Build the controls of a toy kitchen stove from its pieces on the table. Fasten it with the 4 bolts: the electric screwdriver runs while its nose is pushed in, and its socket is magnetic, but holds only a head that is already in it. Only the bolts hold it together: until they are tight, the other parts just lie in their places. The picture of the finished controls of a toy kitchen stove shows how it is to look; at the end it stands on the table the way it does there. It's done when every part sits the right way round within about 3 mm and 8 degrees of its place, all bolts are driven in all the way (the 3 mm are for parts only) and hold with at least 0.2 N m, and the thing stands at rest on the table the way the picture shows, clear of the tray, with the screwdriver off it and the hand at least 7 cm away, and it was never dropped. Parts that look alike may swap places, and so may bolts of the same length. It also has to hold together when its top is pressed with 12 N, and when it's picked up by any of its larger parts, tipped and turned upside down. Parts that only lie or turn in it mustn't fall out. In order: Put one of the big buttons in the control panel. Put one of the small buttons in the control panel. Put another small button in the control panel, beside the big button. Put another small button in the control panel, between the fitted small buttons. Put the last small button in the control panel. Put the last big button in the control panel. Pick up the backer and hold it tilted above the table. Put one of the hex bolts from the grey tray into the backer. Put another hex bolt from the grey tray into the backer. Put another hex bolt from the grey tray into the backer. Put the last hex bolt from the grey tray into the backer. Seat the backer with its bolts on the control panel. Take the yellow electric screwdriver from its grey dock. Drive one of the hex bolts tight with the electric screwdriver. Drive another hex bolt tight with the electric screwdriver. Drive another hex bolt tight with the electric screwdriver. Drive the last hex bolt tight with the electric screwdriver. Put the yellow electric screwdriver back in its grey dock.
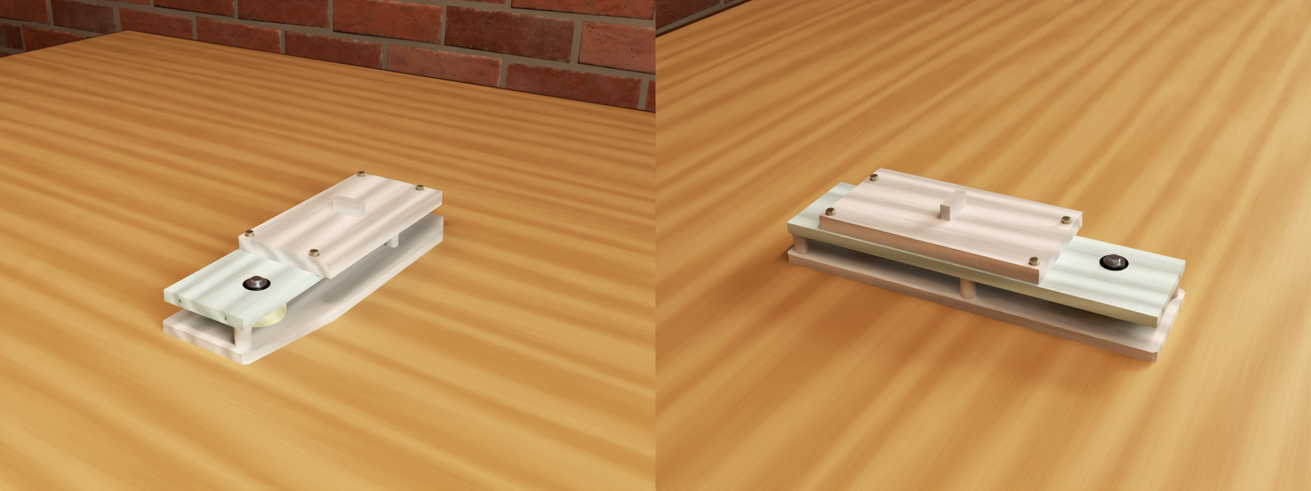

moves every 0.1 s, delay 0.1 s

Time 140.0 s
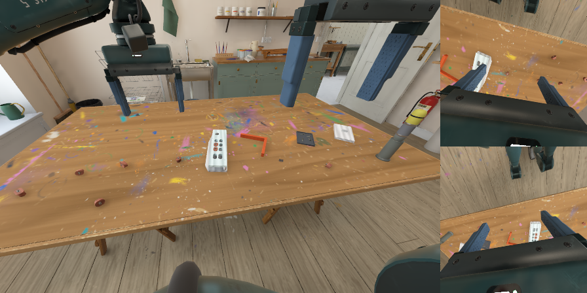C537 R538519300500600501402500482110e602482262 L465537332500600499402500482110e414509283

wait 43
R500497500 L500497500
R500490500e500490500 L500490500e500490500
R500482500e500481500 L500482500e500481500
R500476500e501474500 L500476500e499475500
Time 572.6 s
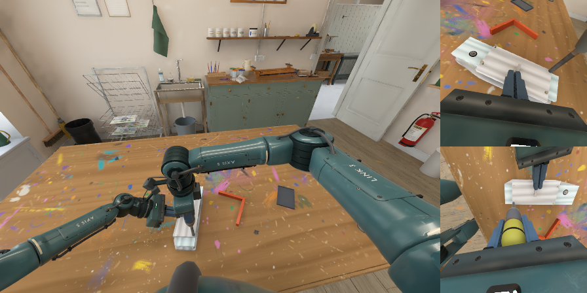C537 R478615313500600501479499598034e552554319 L464647333580556520523501403003e394586260

hold
hold
R500505500
hold
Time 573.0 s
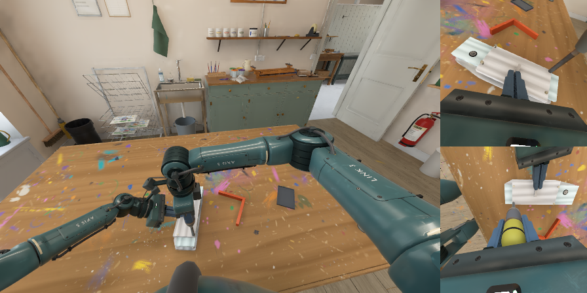C537 R478615313500600501478499598034e552554319 L464647333580556520523501403003e394586260

hold
hold
hold
hold
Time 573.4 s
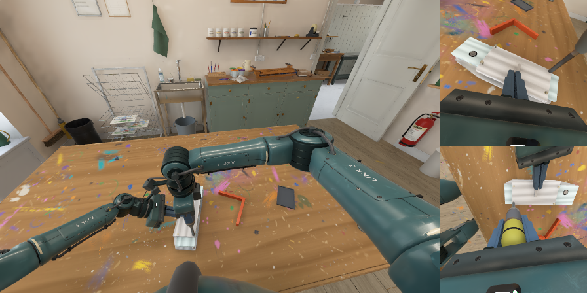C537 R478615313500600501478499598034e552554319 L464647333580556520523501403003e394586260

hold
hold
R500505501
hold
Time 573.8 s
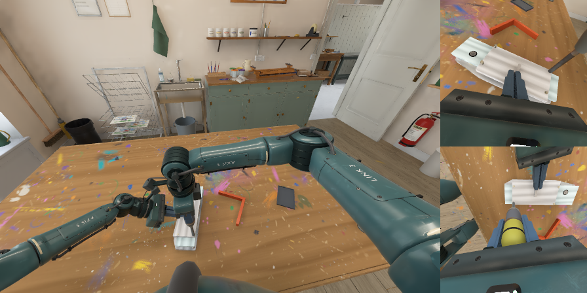C537 R478615313500600501478499598034e552554319 L464647333580556520523501403003e394586260

hold
R500504500
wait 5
R500500501
R500493501
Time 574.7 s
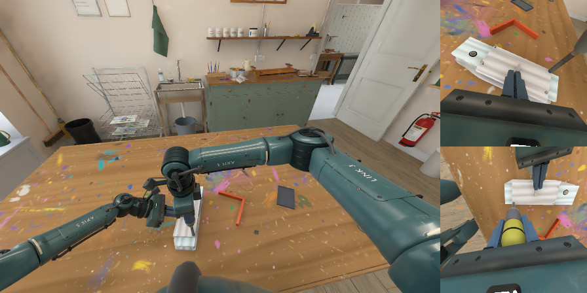C537 R478615313500600501478499598034e552554319 L464647333580556520523501403003e394586260

R500485502
R500475505
R500473513
R501480525
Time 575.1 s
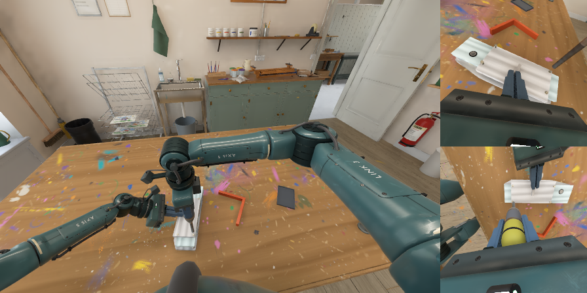C537 R478607315500600501478499598034e553550319 L464647333580556520523501403003e394586259

R501488536
R501493543
R501496545
R500499542
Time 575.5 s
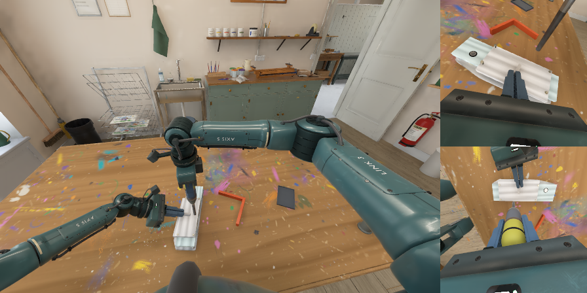C537 R479603332500600500479500598034e552547319 L464647333581556520523501403003e394586259

R500501537
R501503533
R501505529
R501508524
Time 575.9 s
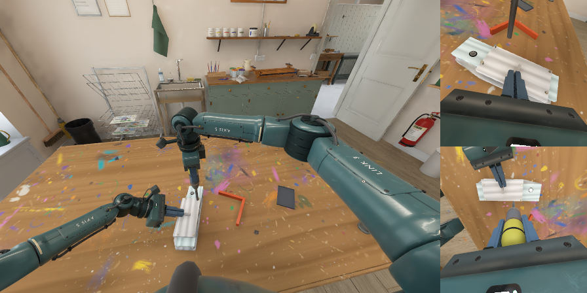C537 R479604345500600500478500598034e549547319 L464647333580556520523501403003e394586259

R500510518
R500512510
R499511504
R499508502
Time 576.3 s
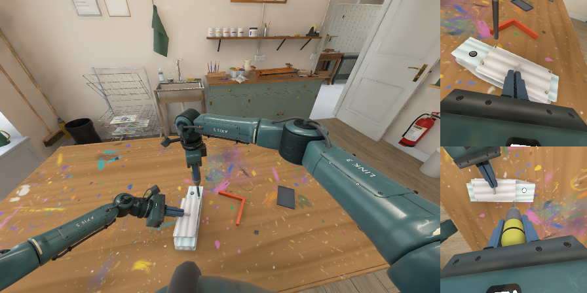C537 R479609350500600501478499598034e547550318 L464647333581556520523501403003e394586259

R499504501
hold
hold
hold
hold
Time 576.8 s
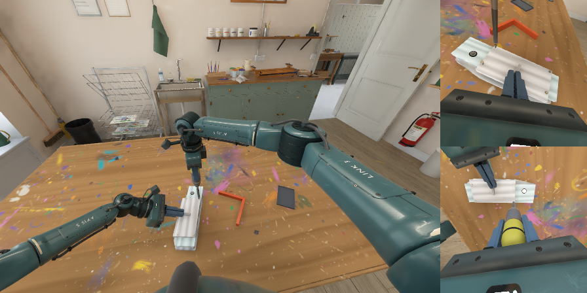C537 R479610350500600501479499598034e546550318 L464647333581556520523501403003e394586259

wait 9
R499503500
R499506500
R499508501
R499508502
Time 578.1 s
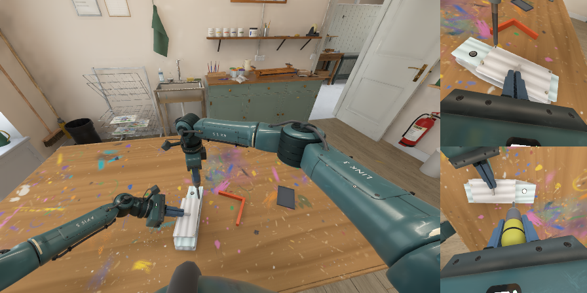C537 R479612350500600501479499598034e546551318 L464647333581556520523501403003e394586259

R499507502
R499506501
R499505500
R499504498
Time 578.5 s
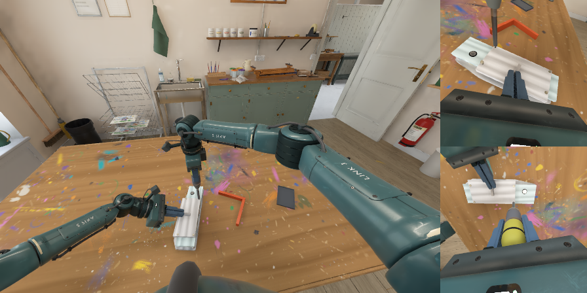C537 R479613351501600500478500598034e545552318 L464647333580556520523501403003e394586260

R500504498
R501504499
R501505500
R502505501
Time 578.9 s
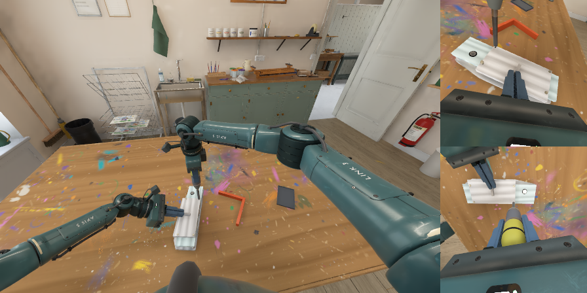C537 R479613350500600501478499598034e546552318 L464647333580556520523501403003e394586260

hold
R501505502
R500505502
R499505502
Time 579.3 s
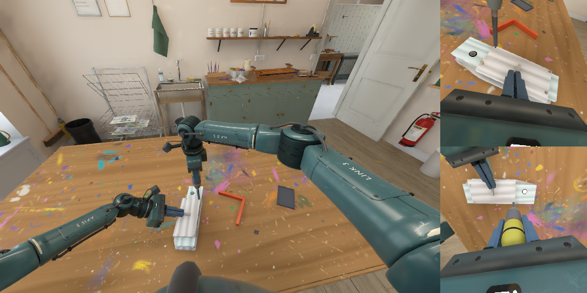C537 R479614351500600501478499598034e546552318 L464647333580556520523501403003e394586260

R499505501
R499505500
hold
R499505499
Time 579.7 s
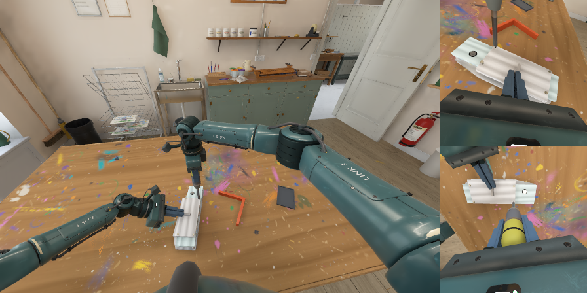C537 R479614351501600501478499598034e546552318 L464647333580556520523501403003e394586260

R500505500
hold
R501505500
hold
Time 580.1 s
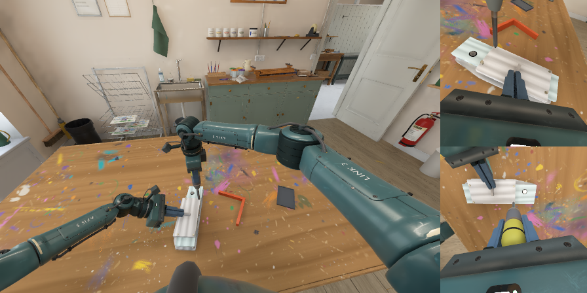C537 R479614351501600501478499598034e546552318 L464647333580556520523501403003e394586260

R500505501
hold
hold
hold
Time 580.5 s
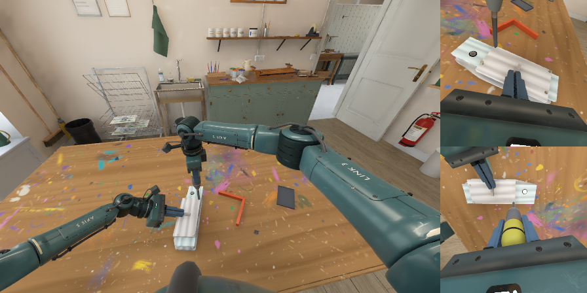C537 R479614351500600501478499598034e546552318 L464647333580556520523501403003e394586260

hold
hold
R500505500
hold
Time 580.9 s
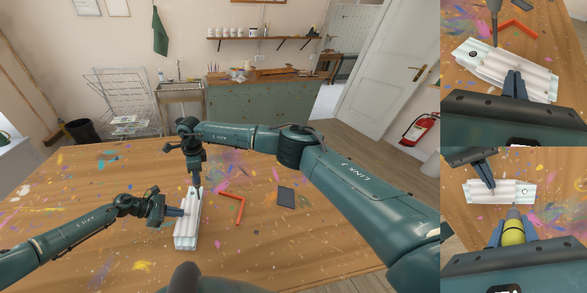C537 R479614351500600501478499598034e546552318 L464647333580556520523501403003e394586260

hold
hold
R500505501
hold
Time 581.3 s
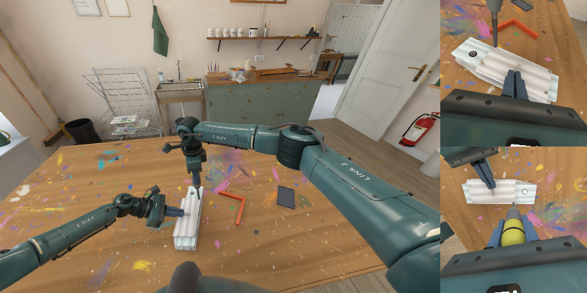C537 R479614351500600501478499598034e546552318 L464647333580556520523501403003e394586260

R500506500
R500505500
hold
hold
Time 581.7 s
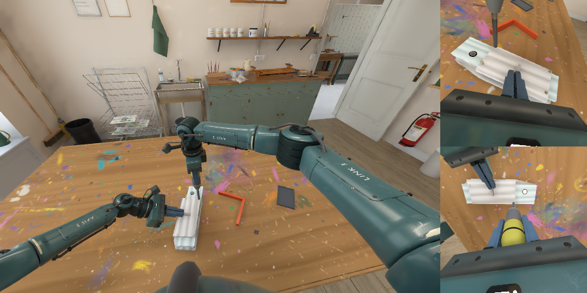C537 R479614351500600501478499598034e546552318 L464647333580556520523501403003e394586260

R500505501
hold
R500505500
R500505500
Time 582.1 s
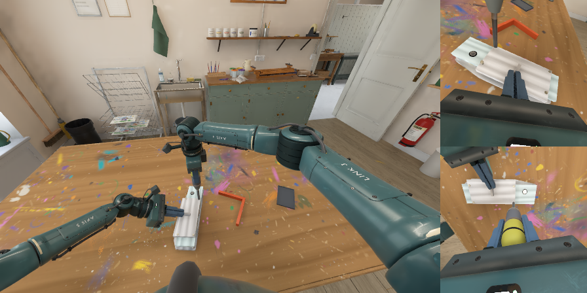C537 R479615351500600501478499598034e546552318 L464647333580556520523501403003e394586260

hold
hold
hold
R500506500
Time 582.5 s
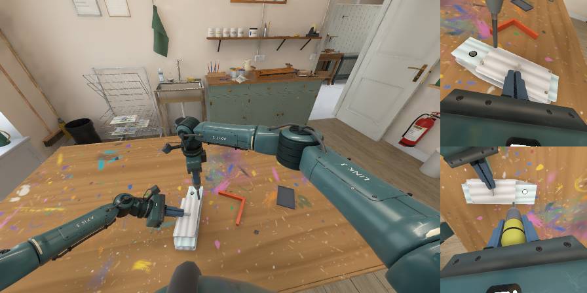C537 R479615351500600501478499598034e546552318 L464647333580556520523501403003e394586260

hold
R500505500
hold
hold
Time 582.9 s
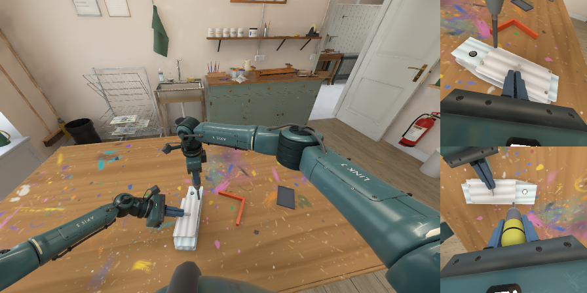C537 R479615350500600501478499598034e546552318 L464647333580556520523501403003e394586260

R500505501
hold
hold
R500505500
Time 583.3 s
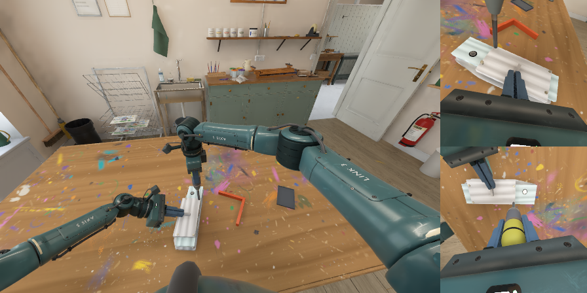C537 R479615351500600501478499598034e546553318 L464647333580556520523501403003e394586260

hold
hold
hold
R500506500
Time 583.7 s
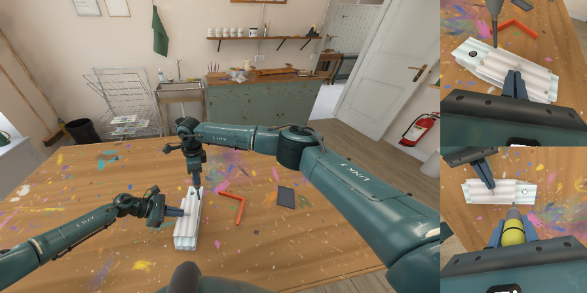C537 R479615351500600501477499597034e546553318 L464647333580556520523501403003e394586260

hold
R500505500
hold
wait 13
R500501500
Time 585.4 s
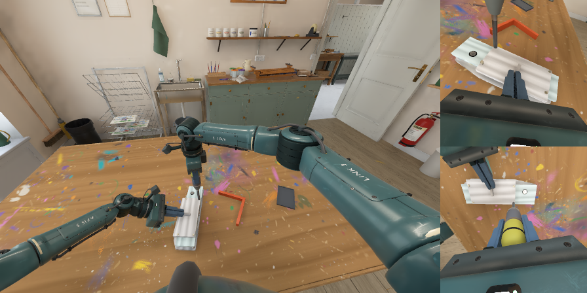C537 R479615351500600501478499598034e546553318 L464647333580556520523501403003e394586260

R500495500
R499488500
R497480500
R489477500
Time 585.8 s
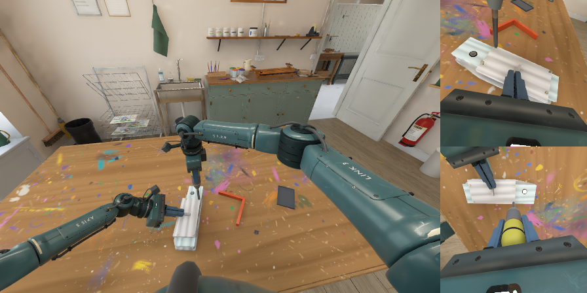C537 R479612350500600501479499598034e546552318 L464647333581556519523501403003e394586259

R480483500
R475491501
R475497502
R478501502
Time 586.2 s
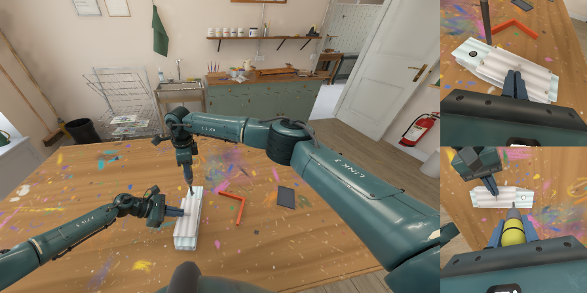C537 R470606350501600500479500598034e536548316 L464647333581556520523501403003e394586259

R481504501
R489507501
R496509502
R500509502
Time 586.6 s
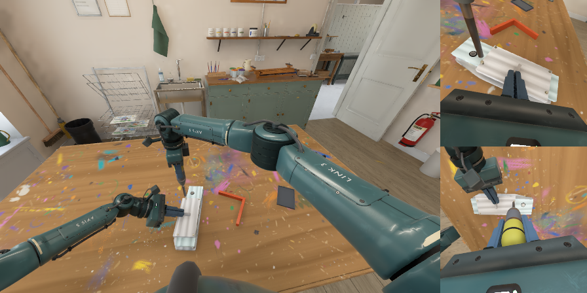C537 R464609351501600501479499598034e530549314 L464647333581556520523501403003e394586259

R500507500
hold
hold
hold
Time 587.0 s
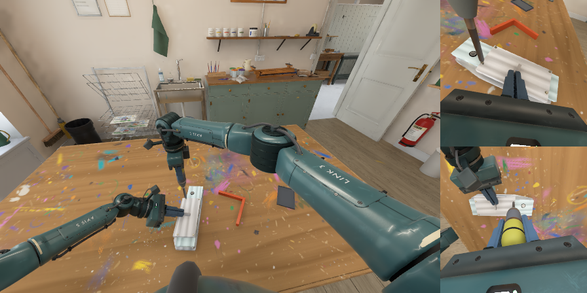C537 R464610351500600501479499598034e529550314 L464647333581556520523501403003e394586259

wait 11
R500501501
R500504501
R500507501
R499508502
R499507503
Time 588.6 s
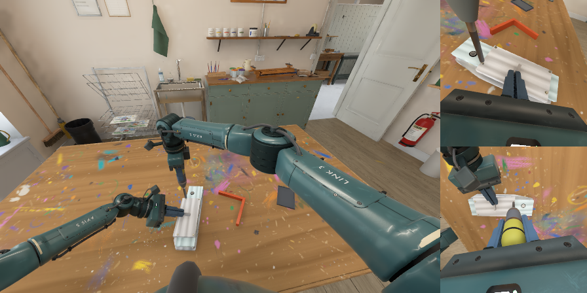C537 R465612351500600501478499598034e529551313 L464647333581556520523501403003e394586259

R499507501
R498506500
R499505499
R500504499
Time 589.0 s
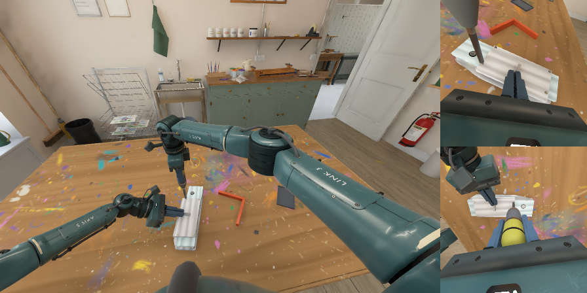C537 R464613351501600501478499598034e528551313 L464647333580556520523501403003e394586260

R501504499
hold
R501505500
R502505501
